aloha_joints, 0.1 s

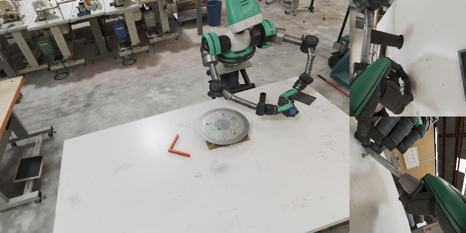R joints 63 9 -43 57 111 -40 -114, 699 88 41, 61 54 -59, -19 81 55, 0, tips 35 64 103, 20 37 69, 5 36 69, -10 31 64, -22 30 62. L joints 90 51 -90 93 120 -47 -105, 568 101 0, 47 -24 -85, 45 89 0, 0, tips 17 -40 106, 20 -49 107, 7 -45 63, -10 -43 56, -22 -42 51. Torso joints 149. Base. Camera 1562 -770 1064, -75 12 -66, 26 96 -13
[1.568, 0.898, -1.572, 1.627, 2.094, -0.812, -1.828, 0.00, 0.017, -0.040, 0.106, 0.020, -0.049, 0.107, 0.007, -0.045, 0.063, -0.010, -0.043, 0.056, -0.022, -0.042, 0.051, 1.104, 0.156, -0.753, 0.987, 1.943, -0.707, -1.992, 0.00, 0.035, 0.064, 0.103, 0.020, 0.037, 0.069, 0.005, 0.036, 0.069, -0.010, 0.031, 0.064, -0.022, 0.030, 0.062, 0.149, 0.000, 0.000, 0.000]

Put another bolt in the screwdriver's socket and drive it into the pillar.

[1.566, 0.893, -1.573, 1.621, 2.093, -0.811, -1.831, 0.00, 0.018, -0.045, 0.103, 0.021, -0.045, 0.104, 0.007, -0.044, 0.063, -0.010, -0.043, 0.056, -0.021, -0.041, 0.051, 1.096, 0.158, -0.761, 1.004, 1.932, -0.685, -1.976, 0.00, 0.034, 0.066, 0.102, 0.021, 0.043, 0.056, 0.005, 0.043, 0.057, -0.011, 0.042, 0.055, -0.022, 0.039, 0.050, 0.148, 0.000, 0.000, 0.000]
